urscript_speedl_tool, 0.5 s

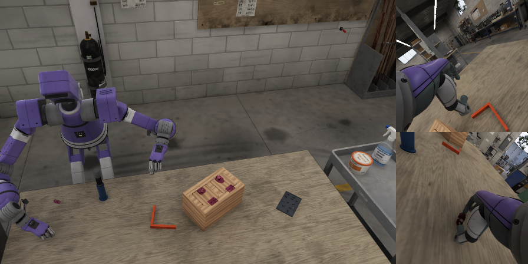R -709 1379 813, 2 100 5, 97 0 -26, 21, tips 17 21 107, 17 71 108, 6 44 67, -10 42 59. L -174 1090 985, -6 94 -34, 17 34 93, 30, tips 16 -16 107, 16 -78 108, 6 -44 74, -10 -40 66. Base. Camera 1386, 2 64 77, 100 -3 0

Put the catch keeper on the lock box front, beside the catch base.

speedl(in_tool([-0.009, 0.084, -0.136, 0.01, 0.00, -0.21]), a=5) # right
rq_move(209) # right
set_thumb([0.000, 0.000, 0.000]) # right
set_index([0.000, 0.000, 0.000]) # right
set_middle([0.000, 0.000, 0.000]) # right
set_ring([0.000, 0.000, 0.000]) # right
speedl(in_tool([0.000, 0.000, 0.000, 0.00, 0.00, 0.00]), a=5) # left
rq_move(176) # left
set_thumb([0.000, 0.000, 0.000]) # left
set_index([0.000, 0.000, 0.000]) # left
set_middle([0.000, 0.000, 0.000]) # left
set_ring([0.000, 0.000, 0.000]) # left
set_base([0.000, 0.000, 0.000])
